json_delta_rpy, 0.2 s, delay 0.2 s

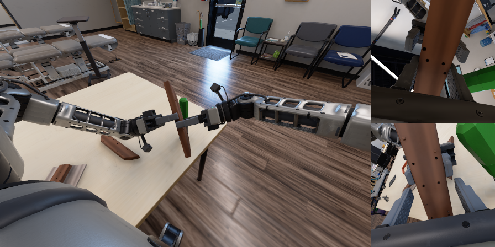R 397 176 193, -40 85 -34, 80 14 -58, 68. L 405 202 208, 40 -85 34, 80 14 -58, 45. Base. Head 25 45. Camera 114 34 508, 64 30 -71, 42 -91 0

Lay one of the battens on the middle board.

{"right": {"position": {"x": -0.3, "y": 0.8, "z": 0.4}, "grip": 0.07}, "left": {"grip": 0.32}}
